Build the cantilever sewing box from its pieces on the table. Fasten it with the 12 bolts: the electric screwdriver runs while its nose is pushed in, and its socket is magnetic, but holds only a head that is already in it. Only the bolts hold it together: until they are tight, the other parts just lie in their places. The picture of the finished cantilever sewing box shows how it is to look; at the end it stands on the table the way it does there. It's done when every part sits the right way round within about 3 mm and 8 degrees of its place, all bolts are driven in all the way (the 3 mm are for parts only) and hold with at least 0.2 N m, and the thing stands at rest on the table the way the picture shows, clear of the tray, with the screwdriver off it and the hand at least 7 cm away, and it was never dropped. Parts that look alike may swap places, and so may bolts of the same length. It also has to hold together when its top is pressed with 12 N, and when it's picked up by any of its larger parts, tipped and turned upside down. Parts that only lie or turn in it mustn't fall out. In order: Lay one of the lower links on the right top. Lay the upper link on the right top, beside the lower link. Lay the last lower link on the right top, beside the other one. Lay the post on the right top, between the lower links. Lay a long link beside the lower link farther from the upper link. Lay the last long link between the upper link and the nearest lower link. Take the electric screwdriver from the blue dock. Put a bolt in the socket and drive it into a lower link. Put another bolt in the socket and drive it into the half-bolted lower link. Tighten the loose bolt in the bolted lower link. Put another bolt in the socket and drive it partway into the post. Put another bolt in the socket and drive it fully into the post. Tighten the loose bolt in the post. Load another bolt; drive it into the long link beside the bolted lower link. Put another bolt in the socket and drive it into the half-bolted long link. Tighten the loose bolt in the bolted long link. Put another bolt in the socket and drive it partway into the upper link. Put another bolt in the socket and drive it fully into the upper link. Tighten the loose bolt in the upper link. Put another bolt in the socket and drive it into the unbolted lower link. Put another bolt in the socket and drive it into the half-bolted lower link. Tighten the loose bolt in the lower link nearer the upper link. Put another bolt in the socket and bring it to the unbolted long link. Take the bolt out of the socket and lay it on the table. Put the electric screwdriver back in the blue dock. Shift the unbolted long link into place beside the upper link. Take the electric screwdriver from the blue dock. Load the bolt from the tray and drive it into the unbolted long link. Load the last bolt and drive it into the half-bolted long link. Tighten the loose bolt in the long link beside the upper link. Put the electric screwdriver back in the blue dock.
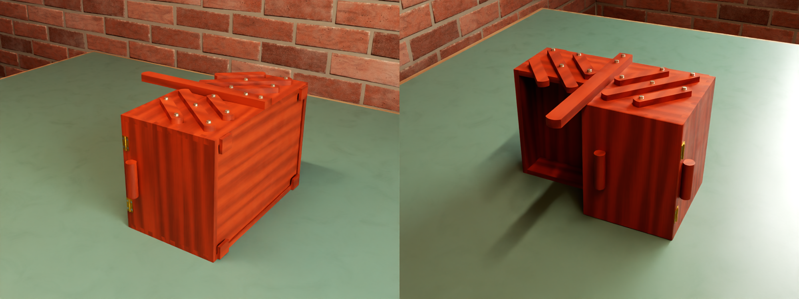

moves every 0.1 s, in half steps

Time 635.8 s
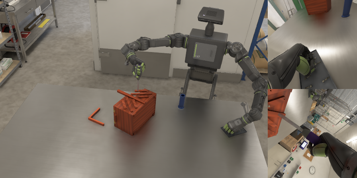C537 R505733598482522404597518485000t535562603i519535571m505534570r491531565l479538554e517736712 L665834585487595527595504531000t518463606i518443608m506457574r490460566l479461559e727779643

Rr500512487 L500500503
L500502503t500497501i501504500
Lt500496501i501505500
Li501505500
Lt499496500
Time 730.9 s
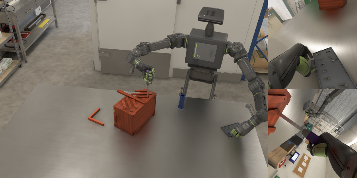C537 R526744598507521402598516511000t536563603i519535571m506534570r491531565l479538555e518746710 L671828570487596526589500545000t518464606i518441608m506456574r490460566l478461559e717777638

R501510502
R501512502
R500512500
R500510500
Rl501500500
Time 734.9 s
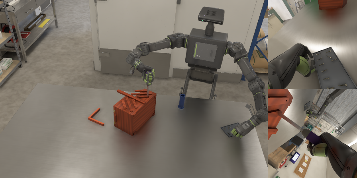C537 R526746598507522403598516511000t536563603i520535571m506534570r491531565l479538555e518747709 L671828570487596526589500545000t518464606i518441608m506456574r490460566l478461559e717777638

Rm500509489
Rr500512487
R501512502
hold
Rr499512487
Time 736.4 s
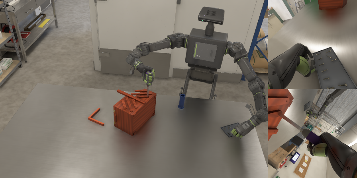C537 R526746598507522403598516511000t536563603i520535571m506534570r491531565l479538554e518747709 L671828570487596526589500545000t518464606i518441608m506456574r490460566l478461559e717777638

hold
hold
hold
Rr498512487l501500500
Ri502508486e513546487
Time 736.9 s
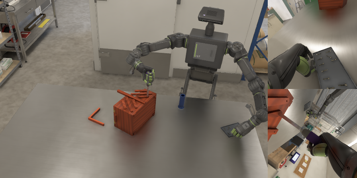C537 R526746598507522403598516511000t536563603i519536571m505535570r491531566l479538555e518747709 L671828570487596526589500545000t518464606i518441608m506456574r490460566l478461559e717777638

hold
hold
hold
Rr499511486
hold
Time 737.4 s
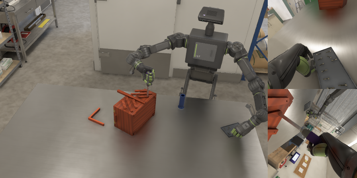C537 R526746598507522403598516511000t536563603i520536571m505535570r491531566l479538555e520752707 L671828570487596526589500545000t518464606i518441608m506456574r490460566l478461559e717777638

Rm500509488
Rl501500499
R498508501
R500506503
R500502503
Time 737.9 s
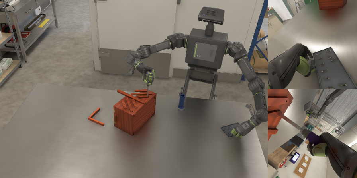C537 R526746598507522403598516511000t536563603i520535571m505535570r491531565l479538554e520752707 L671828570487596526589500545000t518464606i518441608m506456574r490460566l478461559e717777638

R498500504497500500500
R498496504
R498490504r500512486
R500480503
R494468505497504500500i501508486l501499500
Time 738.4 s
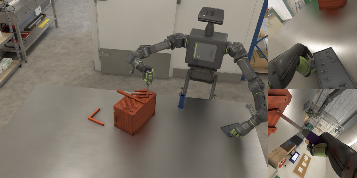C537 R525743598507521402598516510000t536563603i520536571m506535570r491531565l479538554e520751708 L671828570487596526589500545000t518464606i518441608m506456574r490460566l478461559e717777638

R474466506498512501500
R451474504498520501500
R439484504500524500500r499512486l501500500
R436494504500524500500
R441496504500522500500
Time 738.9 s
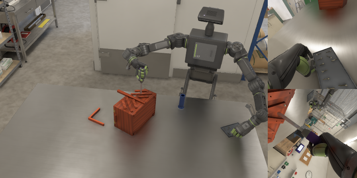C537 R510739598488520403598516492000t536563603i520535571m506534570r491531565l479537554e518748710 L671828570487596526589500545000t518464606i518441608m506456574r490460566l478461559e717777638

R454498504501518502500l501501500
R474500503501512502500r498512486
R493504504l500501500
R501502502
hold
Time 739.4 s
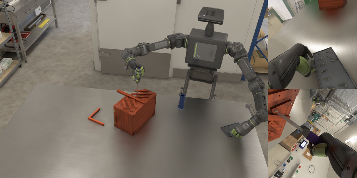C537 R505741599481520404597517484000t536563603i520535571m505534570r491531565l479538554e517748712 L671828570487596526589500545000t518464606i518441608m506456574r490460566l478461559e717777638

Rl501500500
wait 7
Rr499512487
hold
hold
hold
Ri502508486
hold
hold
hold
hold
Rl501499500
Rm500509488
hold
hold
hold
hold
Rl501501500
hold
hold
hold
hold
hold
R504502502
R506506501
R507508499i501508486
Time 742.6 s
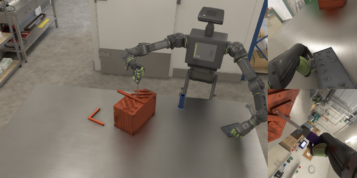C537 R505741598481520404597517485000t536563603i520535571m505534570r491531565l479538555e517749712 L671828570487596526589500545000t518464606i518441608m506456574r490460566l478461559e717777638

R507508499
R504508499
R503504500
R504500502
hold
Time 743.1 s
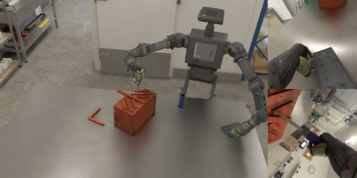C537 R506744598481520404597517485000t536563603i520535571m505534570r491531565l479538555e518750712 L671828570487596526589500545000t518464606i518441608m506456574r490460566l478461559e717777638

hold
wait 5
R503498503
R501502502
R501508502r500512486
R501512502
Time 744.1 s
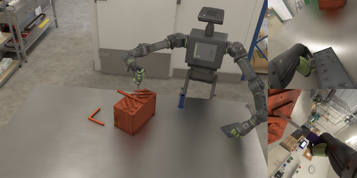C537 R506744598481520404597517485000t536563603i520535571m505534570r491531565l479538555e518750712 L671828570487596526589500545000t518464606i518441608m506456574r490460566l478461559e717777638

R500512500
hold
R500510500
hold
R498512501500500500500r499512487
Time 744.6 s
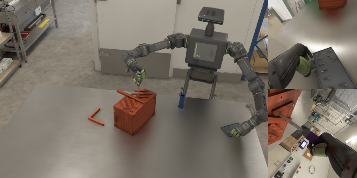C537 R506745597481520404597517485000t536563603i519535571m505534570r491531565l479538554e518750711 L671828570487596526589500545000t518464606i518441608m506456574r490460566l478461559e717777638

hold
hold
hold
R501510502
Rr498512487
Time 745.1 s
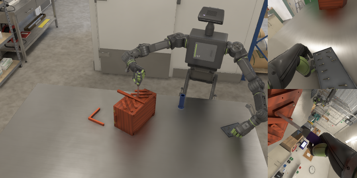C537 R506745597482520404597517485000t536563603i519535571m505534570r491531565l479538554e518751711 L671828570487596526589500545000t518464606i518441608m506456574r490460566l478461559e717777638

R500510503
R500510503
Ri502509487
Rm500509489r499512487
R500512503
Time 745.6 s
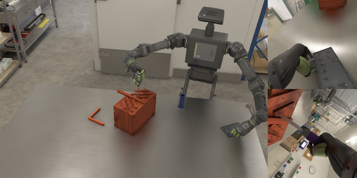C537 R506746597482520404597517485000t536563603i520535571m505534570r491531565l479538554e518751711 L671828570487596526589500545000t518464606i518441608m506456574r490460566l478461559e717777638

hold
hold
hold
R500512500
hold
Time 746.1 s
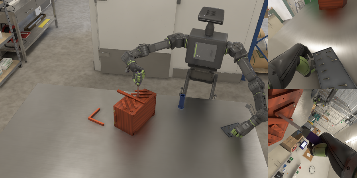C537 R506746597482520404597517485000t536563603i520535571m505534570r491531565l479538555e518751711 L671828570487596526589500545000t518464606i518441608m506456574r490460566l478461559e717777638

hold
hold
hold
hold
R500512503r500512487
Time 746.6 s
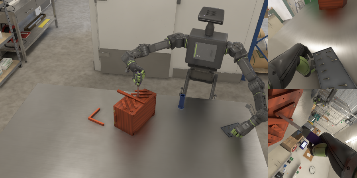C537 R506746597482520404597517485000t536563603i520536571m505535570r491531566l479538555e518751711 L671828570487596526589500545000t518464606i518441608m506456574r490460566l478461559e717777638

hold
hold
hold
hold
Rm501509488
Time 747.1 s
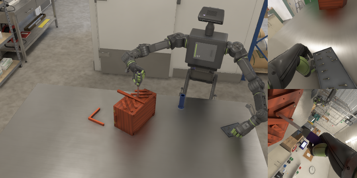C537 R506746597482520404597517485000t536563603i520536571m505535570r491531566l479538555e518751711 L671828570487596526589500545000t518464606i518441608m506456574r490460566l478461559e717777638

hold
Rr499511486
Ri502508486
hold
hold
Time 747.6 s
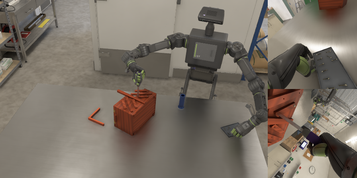C537 R506746597482520404597517485000t536563603i520535571m506534570r491531565l479538555e518751711 L671828570487596526589500545000t518464606i518441608m506456574r490460566l478461559e717777638

Rm500509488
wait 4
R501510502
R501508502l501500499
R500506503
R501502504i501508486r498511486
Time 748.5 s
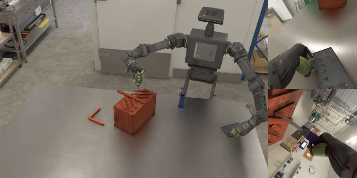C537 R506746597482520404597517485000t536563603i520535571m506534570r491531565l479538554e518751711 L671828570487596526589500545000t518464606i518441608m506456574r490460566l478461559e717777638

R501498504l501500500
R501494504
R502486506
R507468505
R522458508499502498500
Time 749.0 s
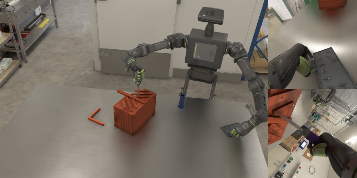C537 R506743597482520404597516485000t536563603i520535571m506534570r491531565l479538554e517750712 L671828570487596526589500545000t518464606i518441608m506456574r490460566l478461559e717777638

R551472512r499512487
R568490514500500497500
R566498511
R549500506m500509489
R527504504
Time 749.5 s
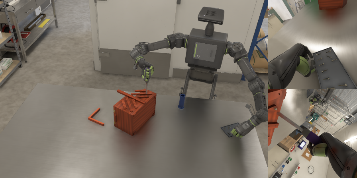C537 R520740600481519404598515484000t536563603i520535571m506534570r491531565l479538554e516750717 L671828570487596526589500545000t518464606i518441608m506456574r490460566l478461559e717777638

R511504504
Rr499512487
hold
hold
Rl501500501
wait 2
R503498503500500500500
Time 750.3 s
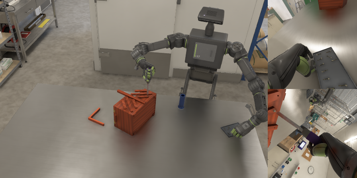C537 R522741600481519404598515484000t536563603i520535571m506534570r491531565l479538555e515751718 L671828570487596526589500545000t518464606i518441608m506456574r490460566l478461559e717777638

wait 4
Rl501500500
hold
hold
hold
Ri502509487
hold
hold
Rl501501499
hold
hold
Rr500512486
Rm499509489
hold
Rl501500500
Rr499512486
hold
hold
Rm500509489
hold
R501500502r498512486
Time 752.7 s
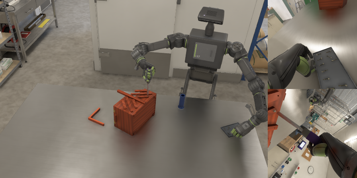C537 R522741600481519404598515484000t536563603i520536571m505534570r491531565l479538554e515751718 L671828570487596526589500545000t518464606i518441608m506456574r490460566l478461559e717777638

R500504500
R502508499l501499501
R503510500i501508486
R503508500
R501504502
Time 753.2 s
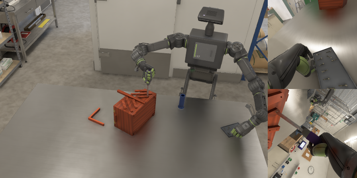C537 R522744599481519404598515484000t536563603i520535571m505534570r491531565l479537555e516752718 L671828570487596526589500545000t518464606i518441608m506456574r490460566l478461559e717777638

hold
hold
Rm501509488
hold
Rl501501500
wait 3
R501498502
R503504500m500509488
R503508500
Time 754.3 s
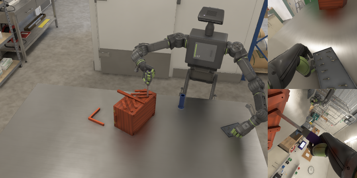C537 R522745599481519404598515484000t536563603i520535571m506534570r491531565l479538555e516753718 L671828570487596526589500545000t518464606i518441608m506456574r490460566l478461559e717777638

R501510502
R501512502
hold
R500510500r499512487l501500499
R500510500m500509488
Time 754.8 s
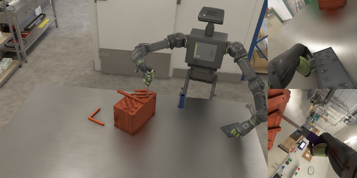C537 R522746599482519404598515485000t536563603i519535571m506534570r491531565l479538555e516753718 L671828570487596526589500545000t518464606i518441608m506456574r490460566l478461559e717777638

R500510500
hold
R500510500l501500500
hold
R501512502
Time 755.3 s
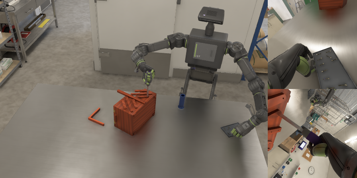C537 R522746599481520404598515484000t536563603i519535571m505534570r491531565l479538554e516753717 L671828570487596526589500545000t518464606i518441608m506456574r490460566l478461559e717777638

Rr500512486
hold
hold
hold
hold
